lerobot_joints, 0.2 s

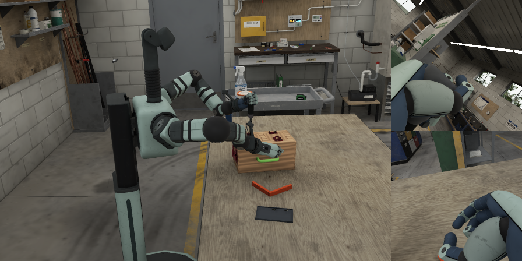R joints 135 63 32 133 20 43 17, 521 -212 218, 53 65 -54, 75 -66 -7, 2, tips 15 28 91, 15 50 91, 6 36 63, -8 34 55. L joints 112 35 35 109 -67 10 1, 514 14 395, -10 -95 30, -97 3 -23, 0, tips 33 -54 86, 17 -30 64, 5 -28 61, -8 -26 55. Torso joints 692. Base. Camera -136 -1635 892, 20 92 -34, 97 -23 -5
{"right_j1.pos": 134.6, "right_j2.pos": 63.0, "right_j3.pos": 32.5, "right_j4.pos": 133.0, "right_j5.pos": 19.6, "right_j6.pos": 42.6, "right_j7.pos": 16.9, "right_grip.pos": 3, "right_thumb_x.pos": 14.8, "right_thumb_y.pos": 28.3, "right_thumb_z.pos": 90.9, "right_index_x.pos": 15.1, "right_index_y.pos": 50.2, "right_index_z.pos": 91.4, "right_middle_x.pos": 5.7, "right_middle_y.pos": 36.0, "right_middle_z.pos": 62.6, "right_ring_x.pos": -8.1, "right_ring_y.pos": 33.8, "right_ring_z.pos": 55.2, "left_j1.pos": 112.1, "left_j2.pos": 35.3, "left_j3.pos": 34.7, "left_j4.pos": 108.5, "left_j5.pos": -66.7, "left_j6.pos": 10.2, "left_j7.pos": 1.0, "left_grip.pos": 0, "left_thumb_x.pos": 32.7, "left_thumb_y.pos": -53.6, "left_thumb_z.pos": 85.8, "left_index_x.pos": 16.6, "left_index_y.pos": -29.7, "left_index_z.pos": 64.1, "left_middle_x.pos": 4.8, "left_middle_y.pos": -27.7, "left_middle_z.pos": 61.0, "left_ring_x.pos": -7.5, "left_ring_y.pos": -25.8, "left_ring_z.pos": 55.4, "t1.pos": 692.3, "forward.pos": 0.0, "left.pos": 0.0, "turn_left.pos": 0.0}

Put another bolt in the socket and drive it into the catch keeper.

{"right_j1.pos": 138.6, "right_j2.pos": 45.6, "right_j3.pos": 31.6, "right_j4.pos": 131.0, "right_j5.pos": 44.5, "right_j6.pos": 38.7, "right_j7.pos": 48.2, "right_grip.pos": 2, "right_thumb_x.pos": 14.8, "right_thumb_y.pos": 28.2, "right_thumb_z.pos": 90.9, "right_index_x.pos": 15.3, "right_index_y.pos": 50.5, "right_index_z.pos": 91.7, "right_middle_x.pos": 5.7, "right_middle_y.pos": 36.1, "right_middle_z.pos": 62.8, "right_ring_x.pos": -8.1, "right_ring_y.pos": 33.8, "right_ring_z.pos": 55.3, "left_j1.pos": 111.7, "left_j2.pos": 35.4, "left_j3.pos": 34.5, "left_j4.pos": 108.1, "left_j5.pos": -66.8, "left_j6.pos": 9.2, "left_j7.pos": 1.4, "left_grip.pos": 0, "left_thumb_x.pos": 28.0, "left_thumb_y.pos": -63.6, "left_thumb_z.pos": 79.8, "left_index_x.pos": 17.3, "left_index_y.pos": -35.8, "left_index_z.pos": 42.1, "left_middle_x.pos": 5.4, "left_middle_y.pos": -38.7, "left_middle_z.pos": 44.9, "left_ring_x.pos": -6.4, "left_ring_y.pos": -36.7, "left_ring_z.pos": 40.7, "t1.pos": 690.7, "forward.pos": -0.1, "left.pos": 0.2, "turn_left.pos": 0.0}
